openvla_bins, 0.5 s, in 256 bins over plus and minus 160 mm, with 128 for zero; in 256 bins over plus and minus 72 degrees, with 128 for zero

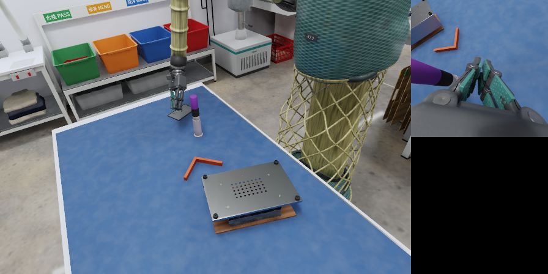R -143 -152 1304, -3 99 -10, -73 5 68, 6. Base. Camera 831, -9 -78 -61

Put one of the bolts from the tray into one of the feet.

134 172 45 94 101 98 5 128 128 128
